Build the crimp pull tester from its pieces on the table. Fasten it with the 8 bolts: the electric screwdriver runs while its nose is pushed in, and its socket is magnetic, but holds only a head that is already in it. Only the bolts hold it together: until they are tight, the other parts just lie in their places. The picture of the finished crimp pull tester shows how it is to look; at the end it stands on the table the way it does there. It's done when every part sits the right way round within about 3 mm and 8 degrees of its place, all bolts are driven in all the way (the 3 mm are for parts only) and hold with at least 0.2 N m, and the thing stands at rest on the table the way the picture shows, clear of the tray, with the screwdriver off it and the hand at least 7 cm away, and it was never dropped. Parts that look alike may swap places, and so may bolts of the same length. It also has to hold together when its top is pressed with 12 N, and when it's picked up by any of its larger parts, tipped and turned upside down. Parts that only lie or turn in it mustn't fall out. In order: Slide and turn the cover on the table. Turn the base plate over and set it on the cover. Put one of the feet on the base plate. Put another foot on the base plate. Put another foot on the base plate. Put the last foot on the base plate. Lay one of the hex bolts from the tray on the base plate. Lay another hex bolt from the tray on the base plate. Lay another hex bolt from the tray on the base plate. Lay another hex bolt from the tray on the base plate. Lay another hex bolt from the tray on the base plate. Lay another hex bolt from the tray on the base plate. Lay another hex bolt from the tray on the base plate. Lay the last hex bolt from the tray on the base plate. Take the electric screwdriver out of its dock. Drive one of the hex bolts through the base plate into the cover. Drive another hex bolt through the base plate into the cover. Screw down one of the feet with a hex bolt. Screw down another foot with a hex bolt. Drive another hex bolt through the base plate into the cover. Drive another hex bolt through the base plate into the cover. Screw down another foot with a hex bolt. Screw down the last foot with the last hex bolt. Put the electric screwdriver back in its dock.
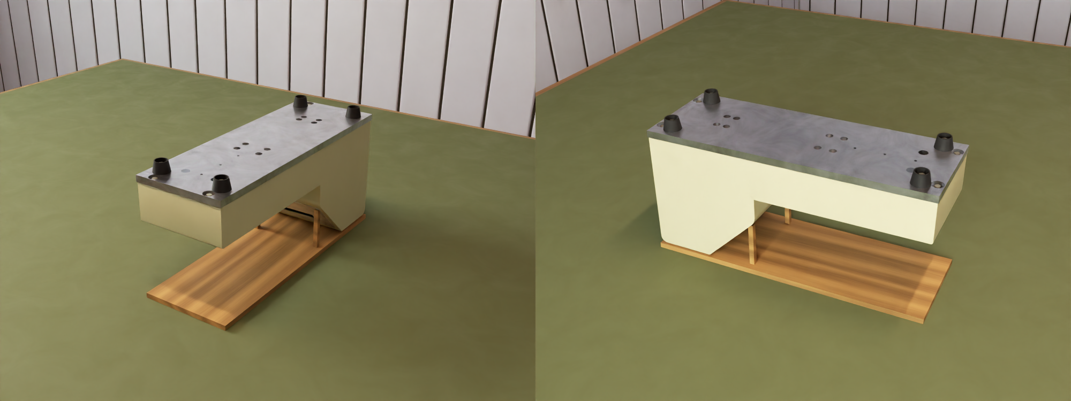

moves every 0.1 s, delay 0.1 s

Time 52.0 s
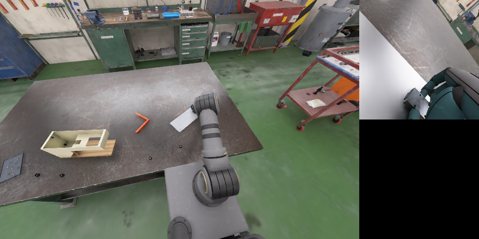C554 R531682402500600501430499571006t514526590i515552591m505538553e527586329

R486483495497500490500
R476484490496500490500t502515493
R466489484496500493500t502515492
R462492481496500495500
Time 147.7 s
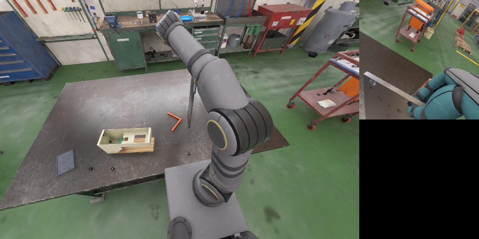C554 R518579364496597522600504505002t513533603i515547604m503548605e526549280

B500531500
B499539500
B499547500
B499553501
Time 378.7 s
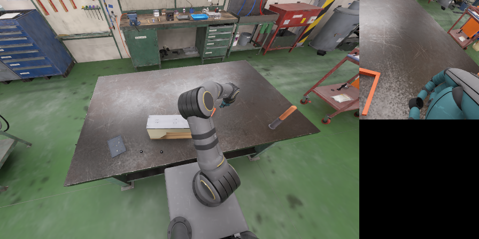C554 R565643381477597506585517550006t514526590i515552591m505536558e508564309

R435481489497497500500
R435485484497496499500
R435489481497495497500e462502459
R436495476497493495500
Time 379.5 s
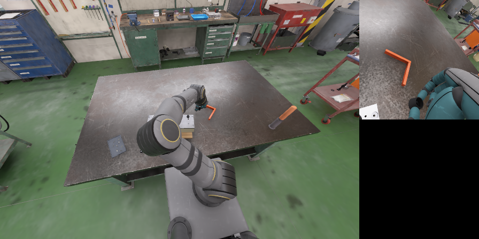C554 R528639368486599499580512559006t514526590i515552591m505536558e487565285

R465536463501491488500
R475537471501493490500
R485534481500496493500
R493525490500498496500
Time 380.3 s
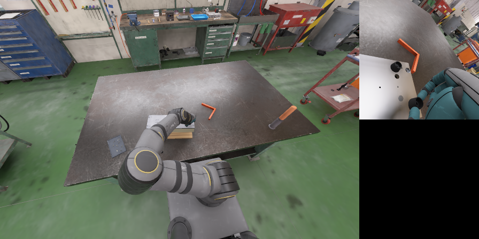C554 R516655354502600499574499567006t514526590i515552591m505536558e476576268

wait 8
R500502501
R500507501
R499511501
R499513501
R499511502
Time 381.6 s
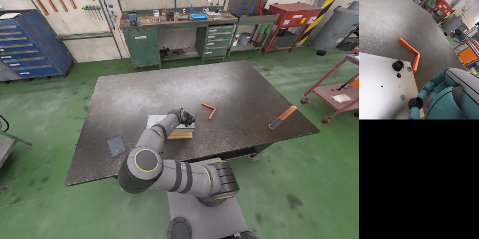C554 R515657354502600499574499567006t514526590i515552591m505536558e476576268

hold
R500503501
hold
hold
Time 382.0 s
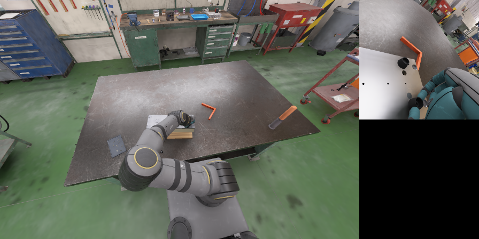C554 R515660355502600499574499567006t514526590i515552591m505536558e475578270

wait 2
R501501501
hold
R501502501
R501503500
R501503500
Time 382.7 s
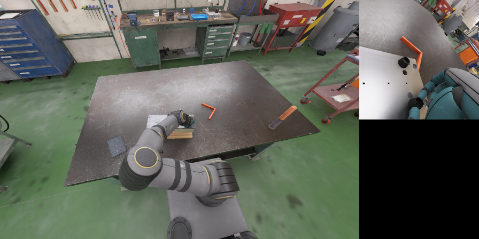C554 R515660355502600499574499567006t514526590i515552591m505536558e475578270

R501503500
R501503500
R501500501
R501499500
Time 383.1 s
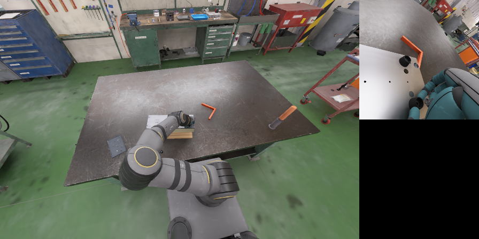C554 R515661354502600500574499567006t514526590i515552591m505536558e475578270

hold
hold
hold
R500500501
hold
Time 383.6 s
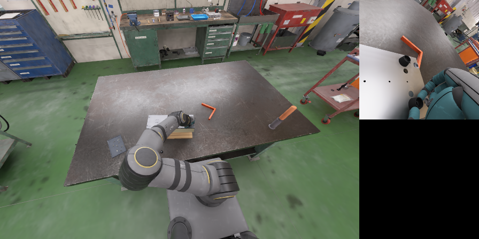C554 R515661354502600499574499567006t514526590i515552591m505536558e475578270

Ri500499500
Rt501500500i500499500
Rt500499500i500501500
Rt500498500i500502500
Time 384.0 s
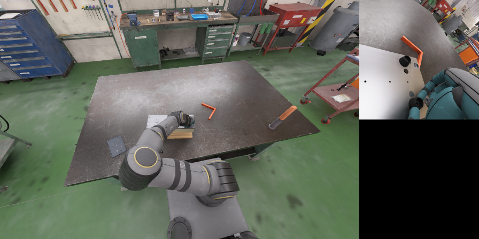C554 R515661354502600499574499567006t515526590i515552591m505536558e475578270

Rt499497500i499503500
Rt499497500i499503500
Ri500503500m500500501
Ri500502500m500500503
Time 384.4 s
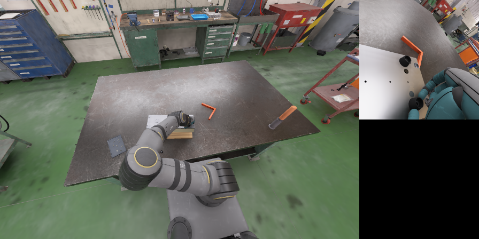C554 R515661354502600499574499567011t514522590i514556591m505536558e475578270

Rt500495500i499505500m500500503
Ri499505500m500500503
hold
hold
R501497500
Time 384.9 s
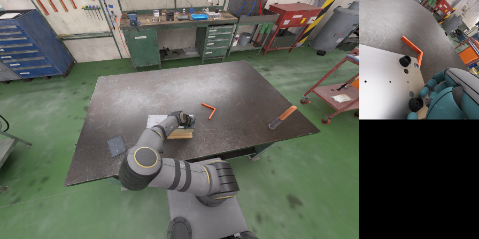C554 R515661354502600499574499567018t514518590i514561592m505536562e475578270

R501493500
R501488500
R500485500
R499484500
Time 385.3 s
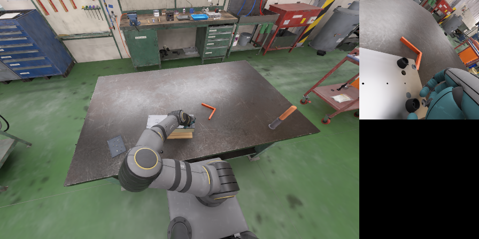C554 R515658354502600500574499567019t514518590i514561592m505536562e475577269

R497486498
R496489497
R495491496
R497493496
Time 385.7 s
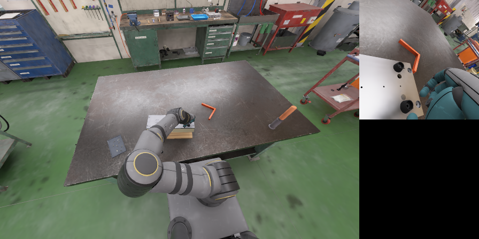C554 R514654354502600500574499567019t514518590i514561592m505536562e476576266

hold
R500498499
hold
hold
hold
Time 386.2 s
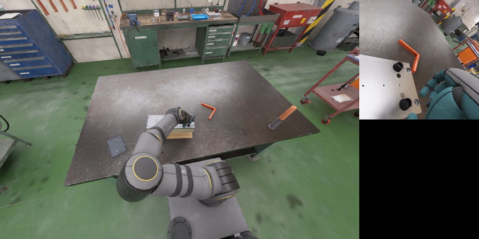C554 R513653353502600499574499567019t514518590i514561592m505536562e476576264

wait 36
Re508486504
Re517474508
Re525466512
Re527466513
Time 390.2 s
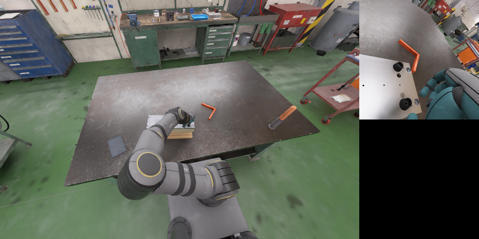C554 R513653352502600499574499567019t514518590i514561592m505536562e478573265

Re528469514
Re528472514
Re529474514
Re529477515
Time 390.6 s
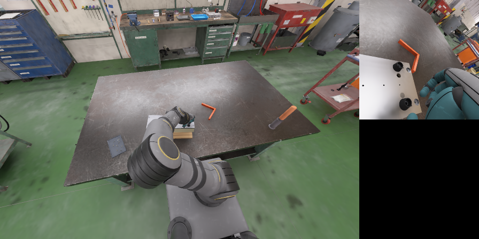C554 R513653352502600499574499567019t514518590i514561592m505536562e487562269

R499498501500499501500e530478513
R491490501500495503500
R481482500500490505500
R468475498500485507500
